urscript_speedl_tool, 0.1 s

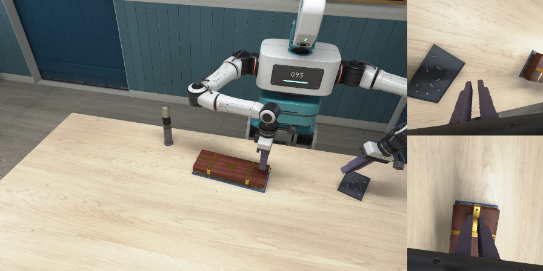R 246 849 873, 3 100 0, -36 1 -93, 11. L 569 837 836, -44 87 24, -90 -40 -19, 13. Base. Camera 938, 0 62 78, 100 0 0

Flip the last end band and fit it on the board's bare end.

speedl(in_tool([-0.009, 0.005, 0.061, 0.00, -0.05, -0.03]), a=5) # right
rq_move(255) # right
speedl(in_tool([0.044, -0.093, 0.008, 0.42, 0.24, -0.93]), a=5) # left
rq_move(230) # left
set_base([0.000, 0.000, 0.00])
